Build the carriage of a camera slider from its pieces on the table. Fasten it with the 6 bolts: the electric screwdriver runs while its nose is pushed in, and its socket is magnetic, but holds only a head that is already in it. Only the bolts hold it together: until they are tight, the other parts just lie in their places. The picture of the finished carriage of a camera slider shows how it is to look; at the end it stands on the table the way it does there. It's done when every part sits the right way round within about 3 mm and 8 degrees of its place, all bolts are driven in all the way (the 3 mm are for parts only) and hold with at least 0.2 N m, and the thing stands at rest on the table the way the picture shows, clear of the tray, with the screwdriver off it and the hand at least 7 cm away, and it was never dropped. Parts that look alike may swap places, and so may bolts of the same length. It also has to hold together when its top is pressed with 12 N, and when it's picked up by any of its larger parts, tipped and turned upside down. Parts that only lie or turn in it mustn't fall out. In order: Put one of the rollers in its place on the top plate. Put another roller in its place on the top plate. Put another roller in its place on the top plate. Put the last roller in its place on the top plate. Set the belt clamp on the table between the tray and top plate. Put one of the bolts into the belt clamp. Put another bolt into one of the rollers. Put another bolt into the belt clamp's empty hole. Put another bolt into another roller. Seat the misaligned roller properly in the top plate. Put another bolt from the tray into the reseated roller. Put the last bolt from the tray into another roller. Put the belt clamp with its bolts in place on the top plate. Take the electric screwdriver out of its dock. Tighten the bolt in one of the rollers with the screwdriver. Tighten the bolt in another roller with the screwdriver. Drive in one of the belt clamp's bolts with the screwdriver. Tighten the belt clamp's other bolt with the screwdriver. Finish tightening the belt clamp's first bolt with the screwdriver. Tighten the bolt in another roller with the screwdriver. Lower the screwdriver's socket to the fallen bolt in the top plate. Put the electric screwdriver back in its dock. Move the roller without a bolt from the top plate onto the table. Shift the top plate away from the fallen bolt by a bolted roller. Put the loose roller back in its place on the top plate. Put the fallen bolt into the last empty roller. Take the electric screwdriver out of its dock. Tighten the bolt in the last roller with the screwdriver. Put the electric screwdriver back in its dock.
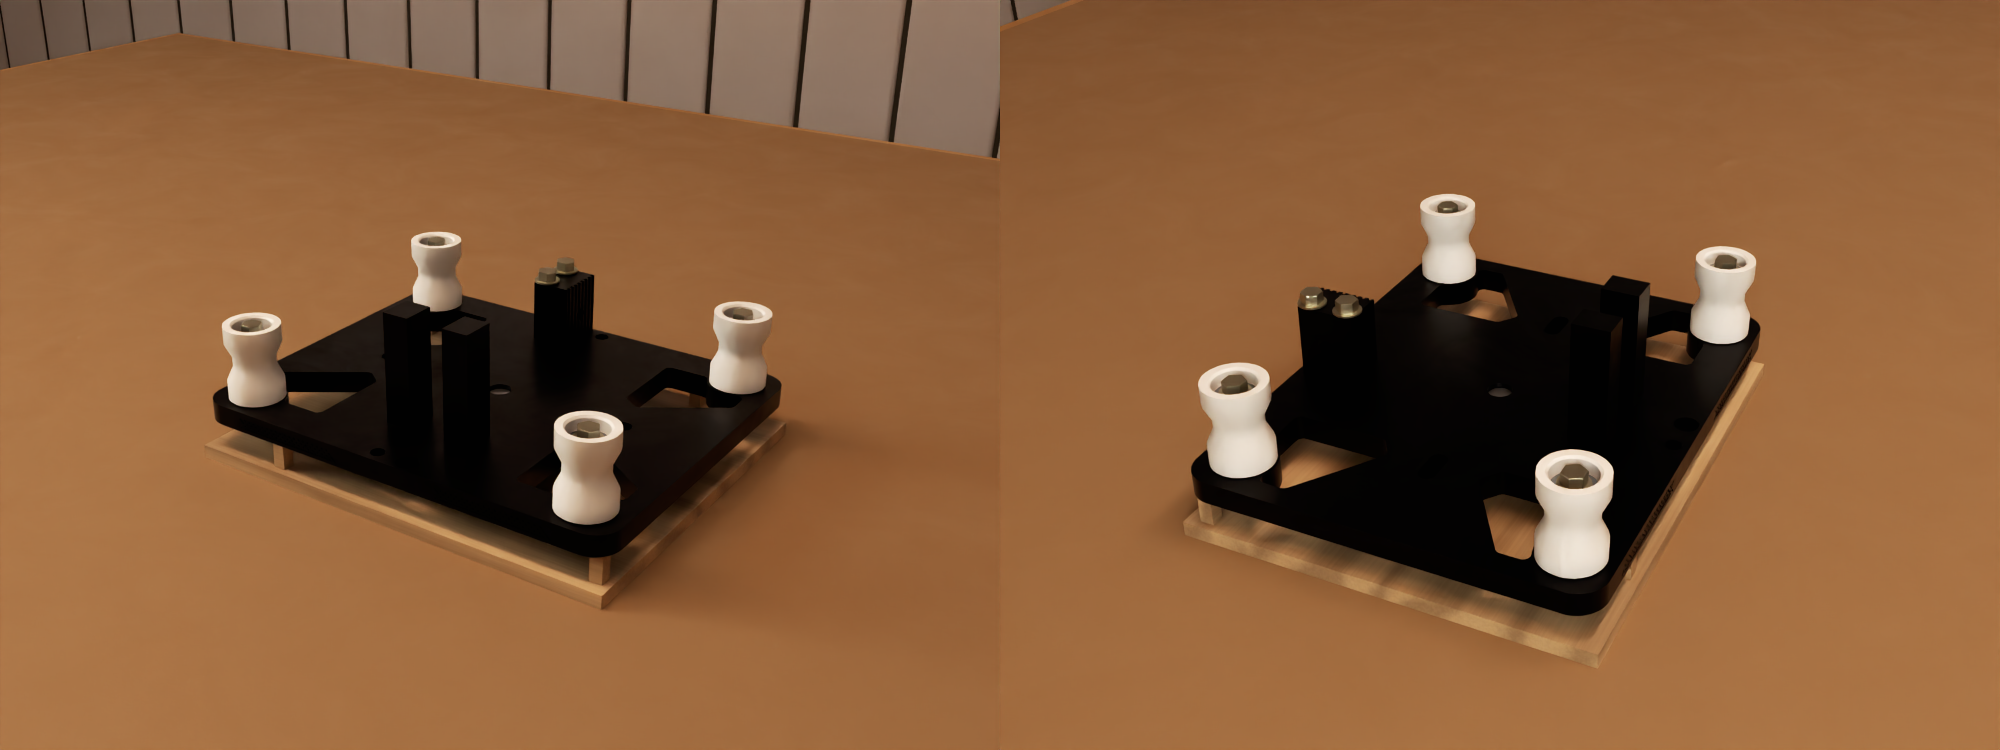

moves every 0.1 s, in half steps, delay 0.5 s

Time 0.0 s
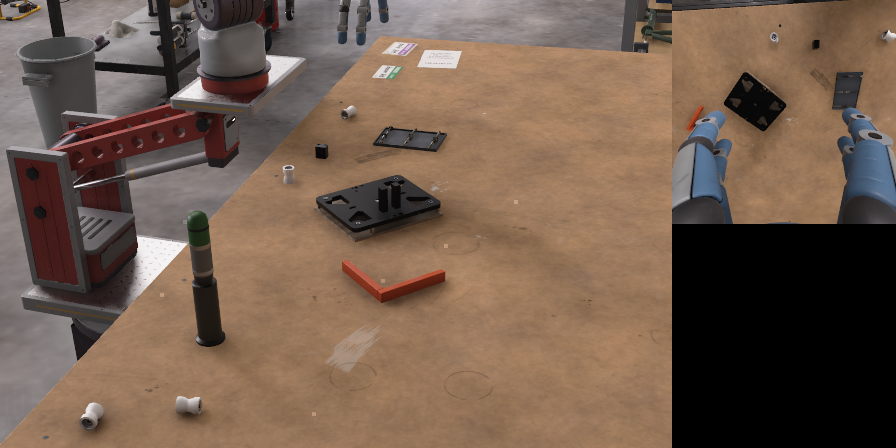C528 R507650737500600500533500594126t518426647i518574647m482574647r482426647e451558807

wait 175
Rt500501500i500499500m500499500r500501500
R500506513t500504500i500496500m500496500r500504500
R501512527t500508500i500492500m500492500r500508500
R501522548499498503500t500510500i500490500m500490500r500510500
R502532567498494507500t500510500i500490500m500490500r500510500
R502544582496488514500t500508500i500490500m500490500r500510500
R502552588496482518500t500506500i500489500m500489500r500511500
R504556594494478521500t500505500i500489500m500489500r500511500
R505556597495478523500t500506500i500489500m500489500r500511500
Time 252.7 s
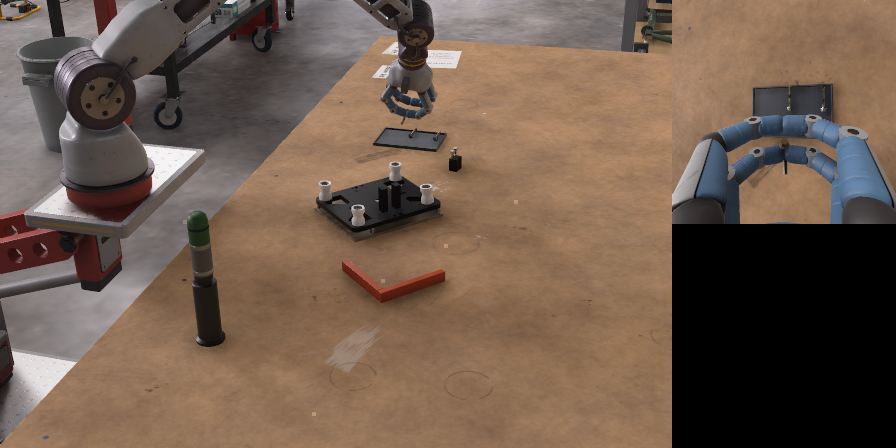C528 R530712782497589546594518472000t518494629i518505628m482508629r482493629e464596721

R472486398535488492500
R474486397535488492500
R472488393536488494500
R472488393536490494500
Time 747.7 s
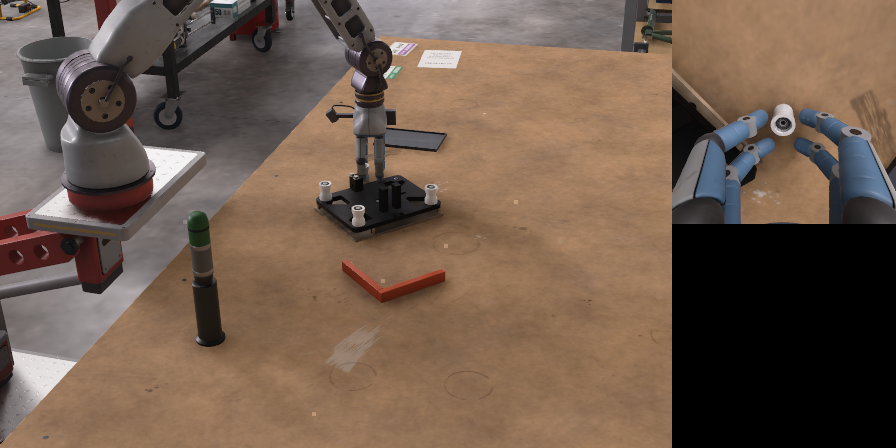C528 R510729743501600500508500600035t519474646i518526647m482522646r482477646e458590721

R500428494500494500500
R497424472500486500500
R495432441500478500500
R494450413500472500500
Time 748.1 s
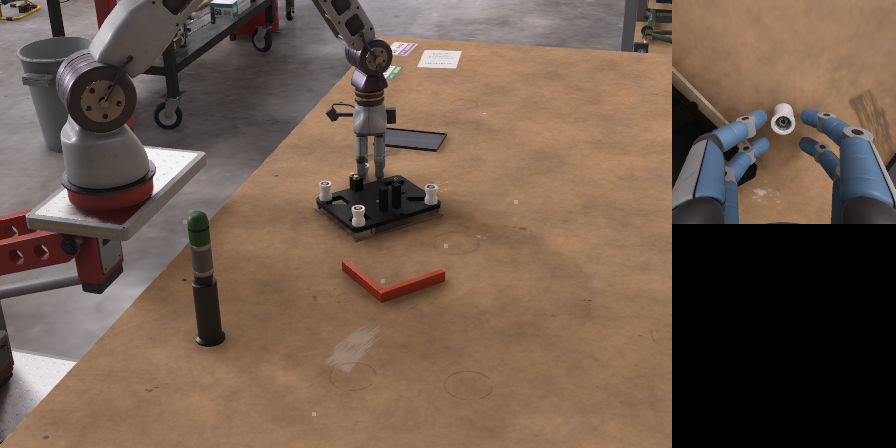C528 R509726743501600500508500600036t519474646i518526647m482526646r482474647e457588720

R494466401501470502500
R494478394501470502500
R491484393500470500500
R495488392497470499500
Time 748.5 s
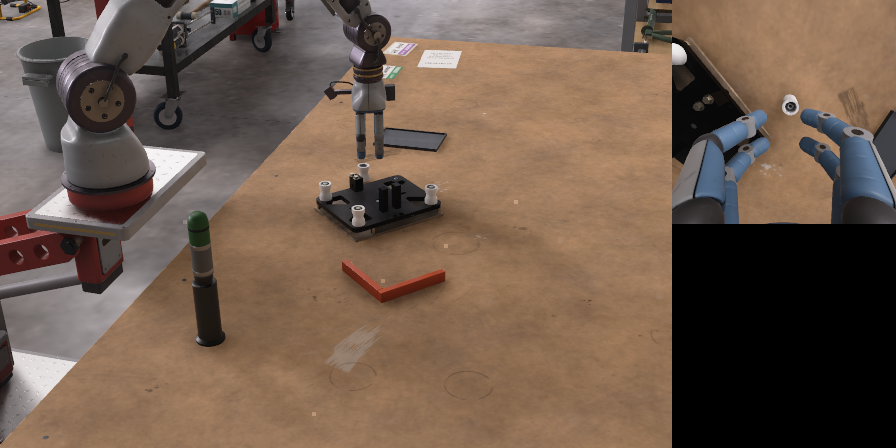C528 R509712737501600500499500600037t519474646i518526647m482526646r482474647e449579714

R499492391498470501500
R500494394498472501500
R493498399500474500500
R491508412500478500500
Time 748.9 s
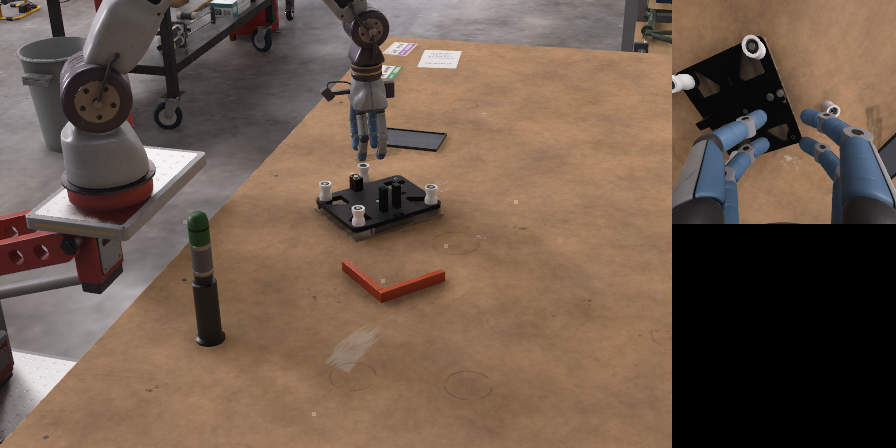C528 R508706716501600501477499597037t519474646i518526647m482526646r482474647e445574701

R493520424498484501500
R496532451498490501500
R500540475
R502532493
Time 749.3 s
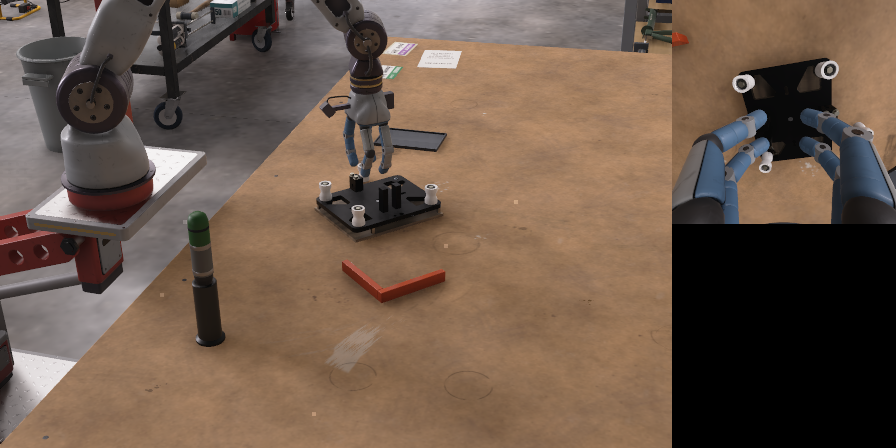C528 R507705694501600501458500591037t519474646i518526647m482526646r482474647e444572691

hold
hold
hold
hold
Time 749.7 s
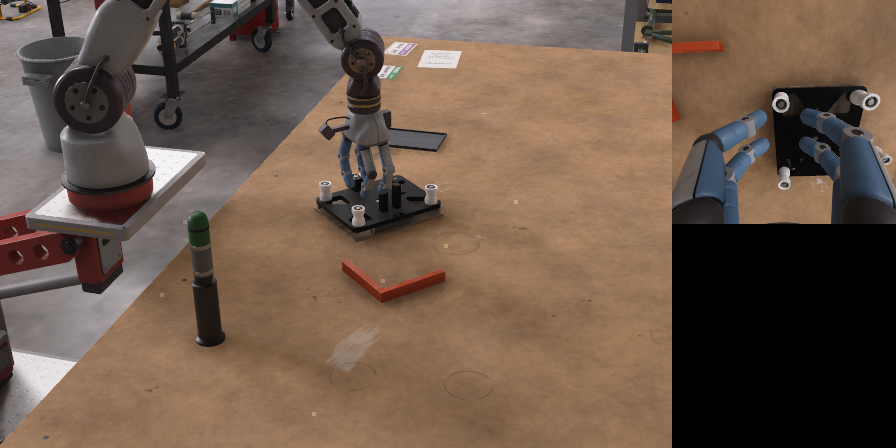C528 R506711683500600501451499587037t519474646i518526647m482526646r482474647e447574685

hold
hold
hold
hold
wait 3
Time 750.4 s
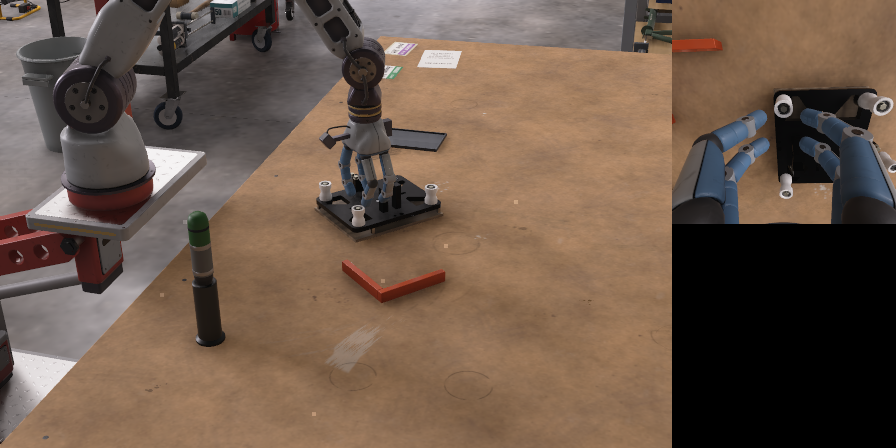C528 R506713682500600500451500587037t519474646i518526647m482526646r482474647e448575685

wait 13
R500504500
R498516501
R496528501
R496536501
R498538501
R500532500
R500522500
R500510500
hold
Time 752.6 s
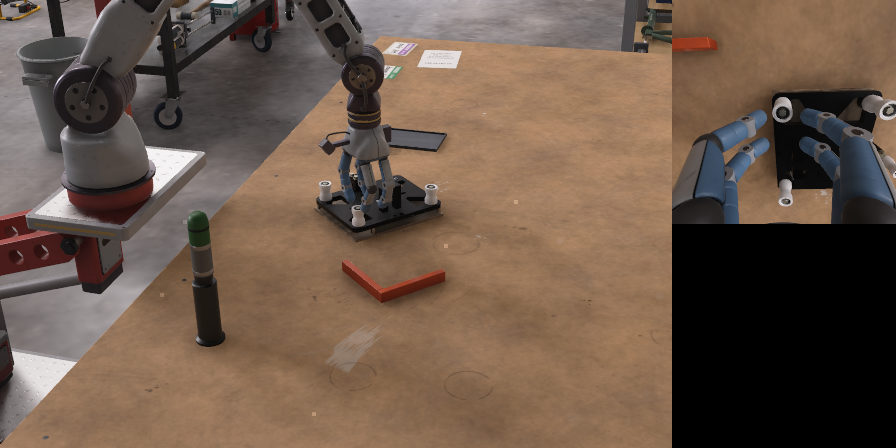C528 R505717683500600500451500587037t519474646i518526647m482526646r482474647e451577685

hold
Rt500502500i500498500m500498500r500503500
Rt500504500i500495500m500496500r500505500
Rr500505500
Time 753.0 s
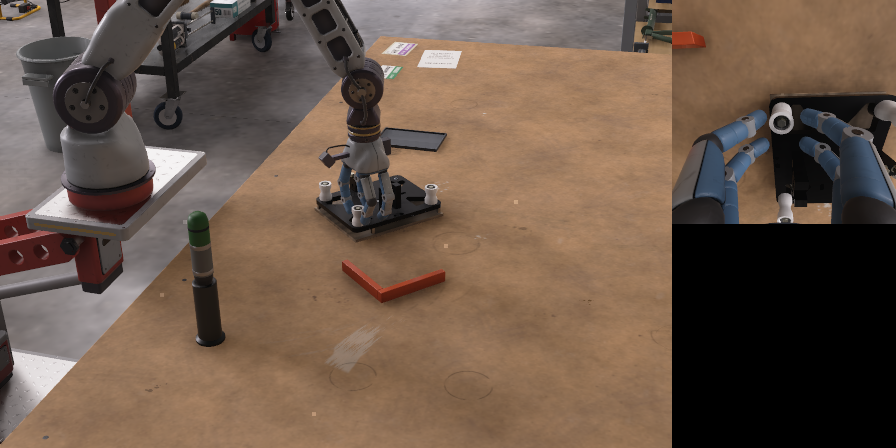C528 R506722683500600500451500587037t519474646i518526647m482526646r482474647e454580685

Rt500504500i500495500m500496500r500505500
Rt500504500i500495500m500496500r500505500
Rt500504500i500495500m500496500r500505500
Rt500504500i500495500m500496500r500505500
Rt500504500i500495500m500496500r500505500
Rt500499500i500495500m500496500r500505500
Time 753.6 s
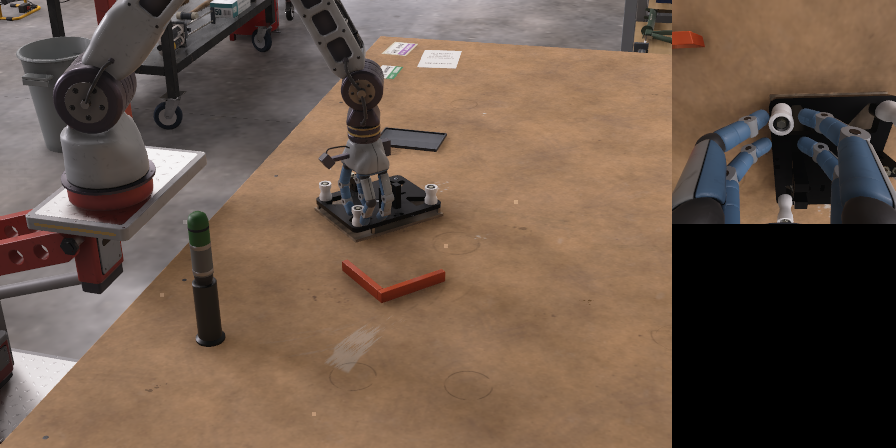C528 R505722683500600500451500587029t519477646i518522647m482523646r482478647e454580685

Ri500495500m500496500r500505500
Ri500499500m500496501r500506500
Rm500496501r500506500
Ri500501499m500495500r500506499
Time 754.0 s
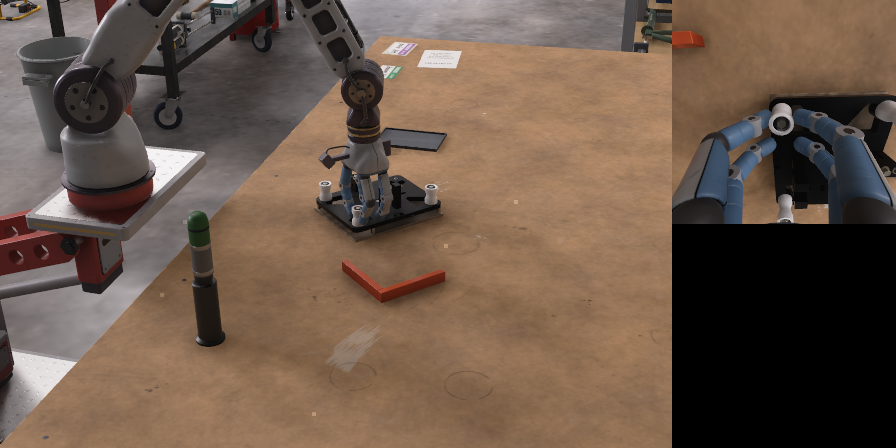C528 R505722683500600500451500587019t519481646i518517647m482518646r482484647e454580685

Rm500494499r500506499
Rm500494500r500504500
Rm500495500
Rm500495500
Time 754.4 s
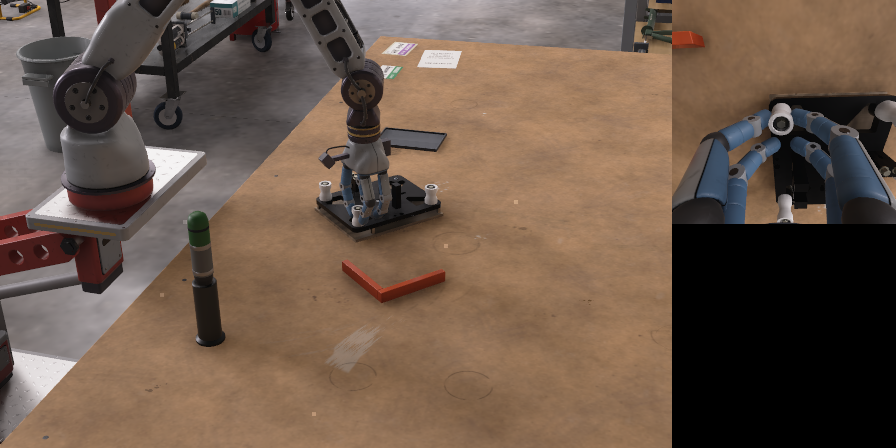C528 R505722683500600500451500587019t519480646i518515647m482514647r482489647e454580685

Rt500506498i500491497m500491495r500509495
Rt500514495i500481492m500482489r500519489
Rt500520492i500472486m500473483r500528482
Ri500474487r500527484
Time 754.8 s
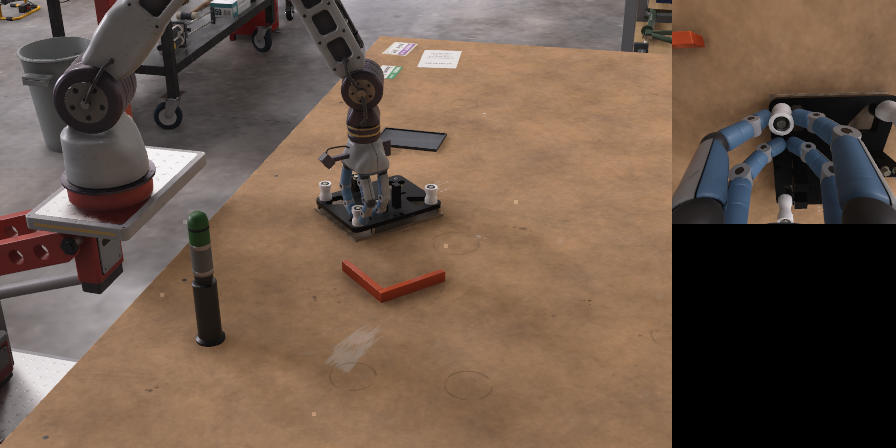C528 R505722683500600500451500587020t519480646i518516646m482509647r482495647e454580685

Rm500474485
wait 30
Ri500475488
Rt500519491i500474487m500473484r500527483
R501500497
R503498495
hold
Rt500518492i500473486
hold
hold
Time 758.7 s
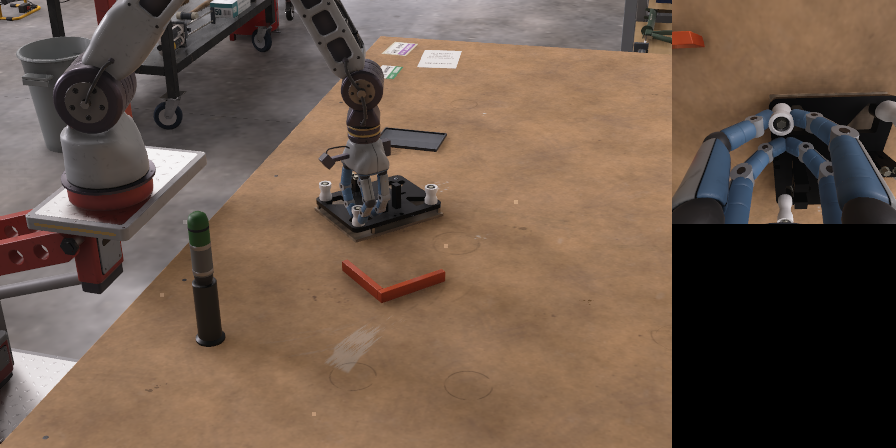C528 R505723683500600500451500587013t519484646i518513646m482506646r482497646e455580685

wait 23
Rt500517492
hold
hold
hold
hold
hold
hold
hold
hold
hold
hold
hold
hold
hold
hold
hold
hold
hold
hold
hold
hold
hold
R500498500
R501496502498498501500
R503492501499498503500i500472485
R503488501497500505500
R503486501497500505500
R503486501498500507500
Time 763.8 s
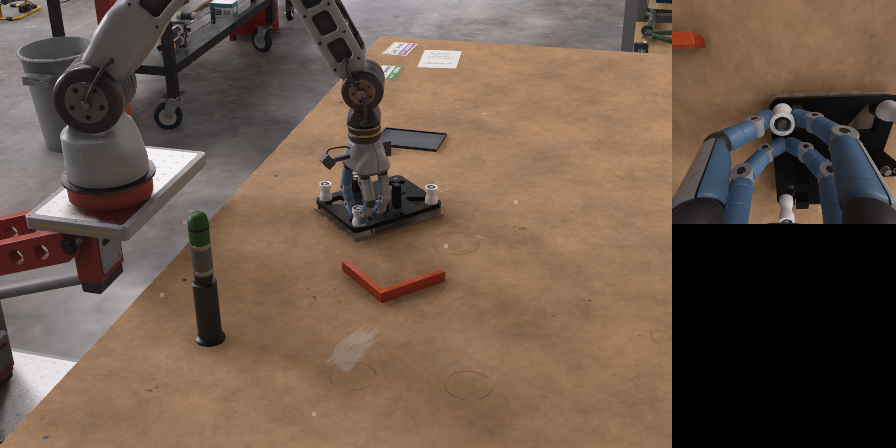C528 R506722682500600501451499587013t519484646i518513646m482506646r482497646e455580685

R504486501499500509500
R504486501497500509500
R504486501497500509500
R504486501498500507500
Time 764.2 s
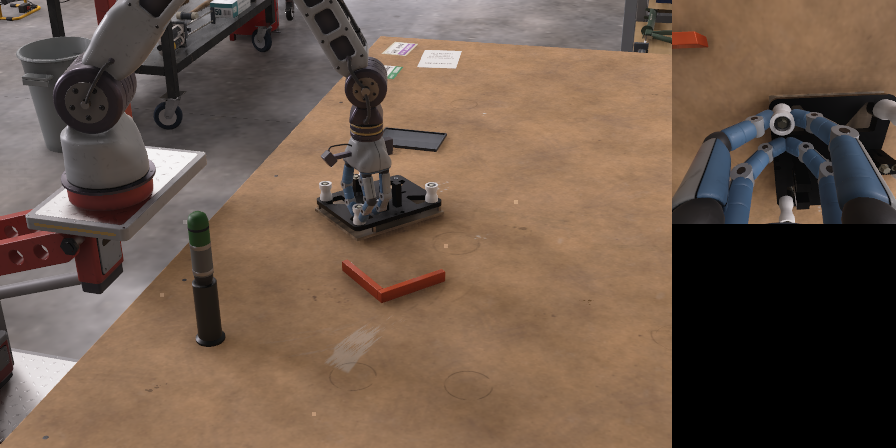C528 R506721683497600500451499587013t519484646i518513646m482506646r482497646e455580685

hold
hold
R500496500
hold
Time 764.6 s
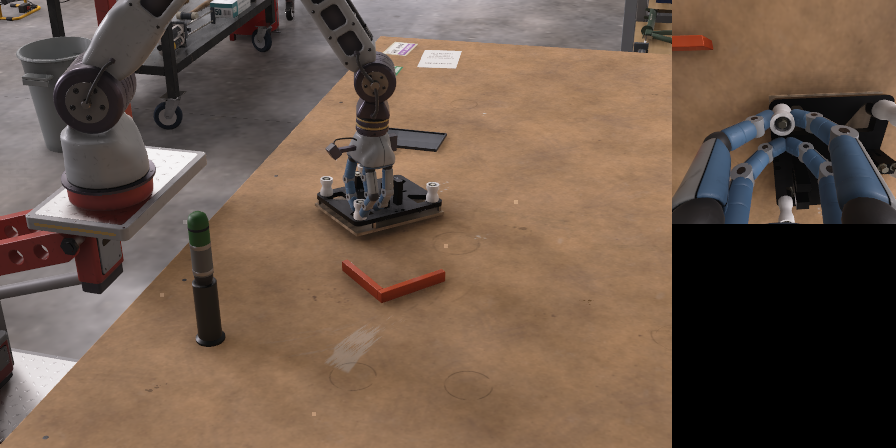C528 R507719683492600498451497587013t518484646i518513646m482506646r482497646e455581686

hold
hold
hold
hold
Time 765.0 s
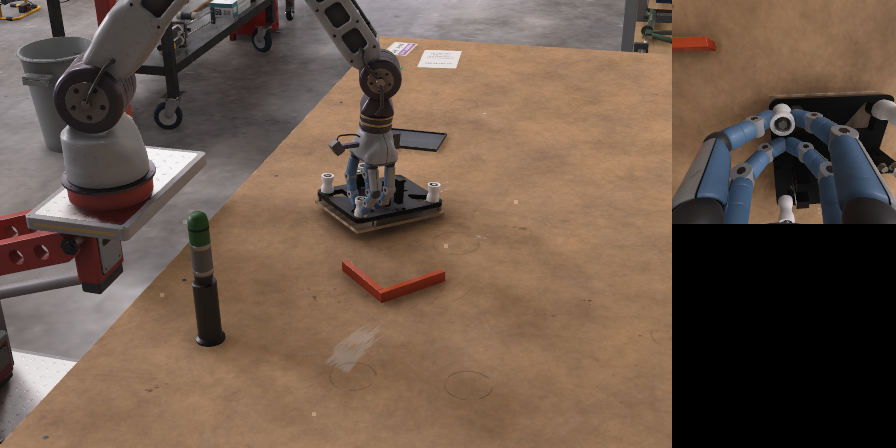C528 R507718683490600498451497587013t518484646i518513646m482506646r482497646e455581686

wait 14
Ri499473485
Ri499473485
Ri499473485
Ri499473485
Ri499473485
Ri499473485
Ri499473485
Ri499473485
Ri499473485
Ri499473485
Ri499473485
Ri499473485
Ri499473485
Ri499473485
Ri499473485
Ri499473485
Ri499473485
Ri499473485
Ri499473485
Ri499473485
Ri499473485
Ri499473485
Ri499473485
Ri499473485
Ri499473485
Ri499473485
R502492499499500504500i499473485
R504488501501502508500i499473485
R505484503499502509500i499472485
R506482504495500510500i499473485
R507480508494500513500i499472485
R509480508492500513500i499473485
R511478507492500513500i499473485
R511478507492500513500i499473485
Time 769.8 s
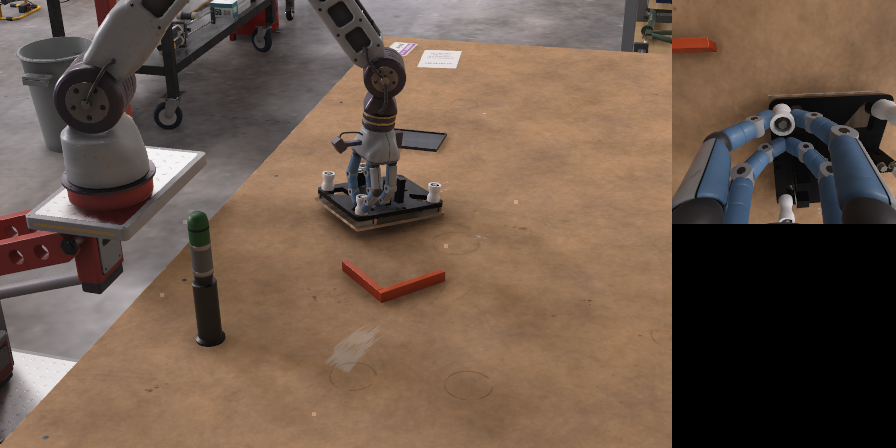C528 R507717683486599498452495587013t518484646i518513646m482506646r482497646e456582686

R511478507494500513500i499473485
R510478505494500513500i499473485
R512480504493500511500i499473485
R510482505493500511500i499473485
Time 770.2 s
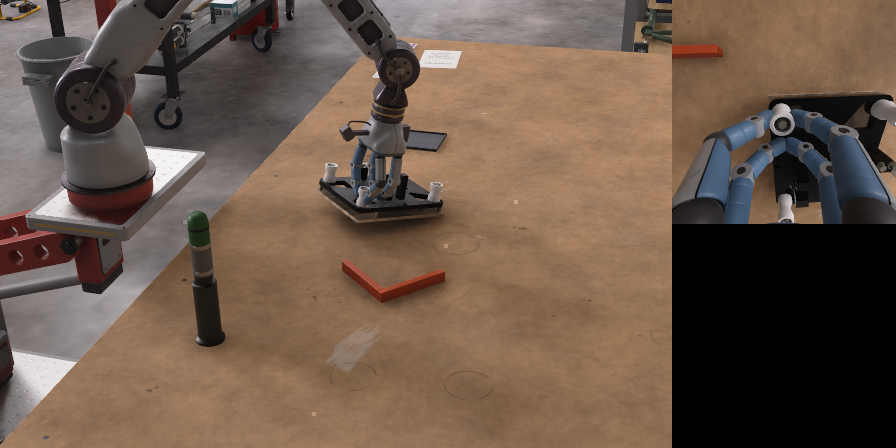C528 R509713684478597493452495587013t518484646i518513646m482506646r482497646e458583689

R508484506495500510500i499473485
R509486503495500510500i499473485
R509488501496500508500i499473485
R507490502496500506500i499473485
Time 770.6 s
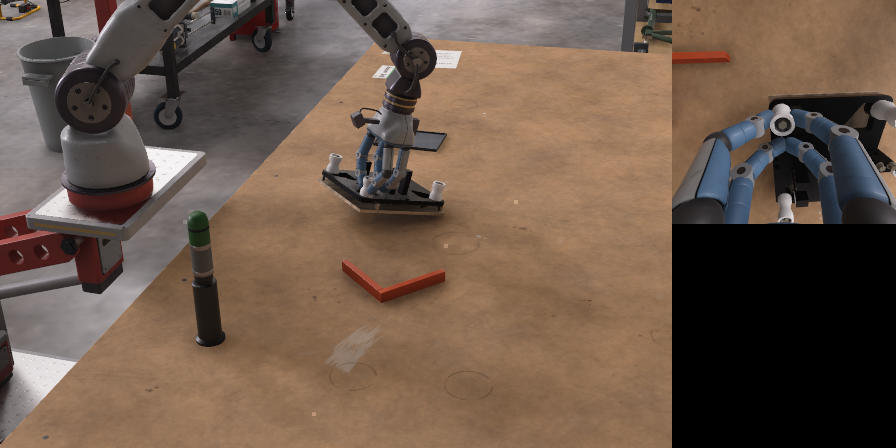C528 R511709685470595488452496588013t518484646i518513646m482506646r482497646e460586691

Ri499473485
R502496499499500503500i499473485
Ri499473485
Ri499473485
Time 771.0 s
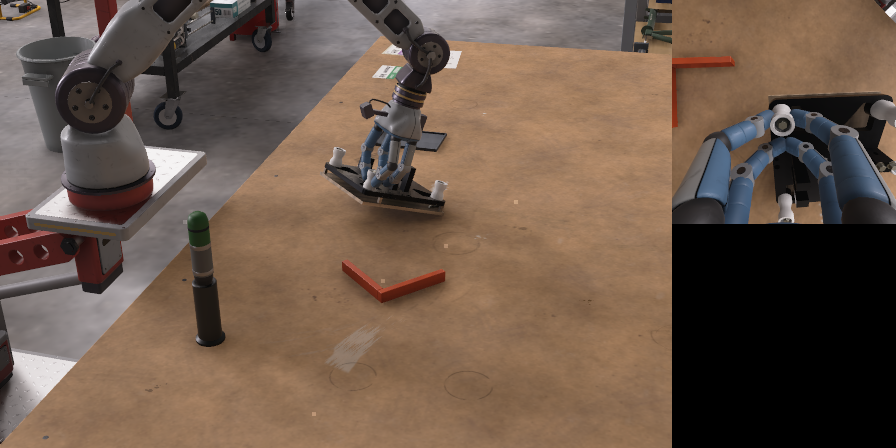C528 R513707686464592485453495588013t518484646i518513646m482506646r482497646e463588692

Ri499473485
R500496500i499473485
Ri499473485
Ri499473485
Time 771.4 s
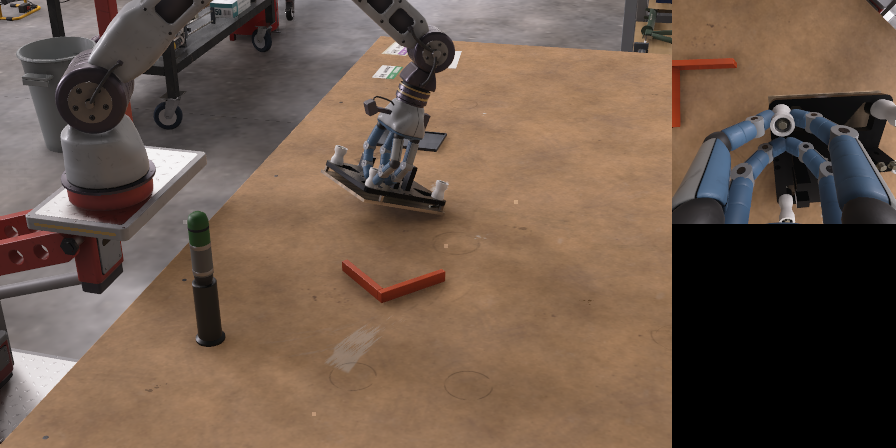C528 R513707686463592484453496588012t518484646i518513646m482506646r482497646e464589692

Ri499473485
Ri499473485
Ri498473485
Ri498473485
Ri498473485
Ri498473485
Ri498473485
Ri498473485
Ri498473485
Ri498473485
Ri498473485
Ri498473485
Ri498473485
Ri498473485
Ri498473485
Ri498473485
Ri498473485
Ri498473485
Ri498473485
Ri498473485
Ri498473485
Ri498473485
Ri498473485
Ri498473485
Ri498473485
Ri498473485
Ri498473485
Ri498473485
Ri498473485
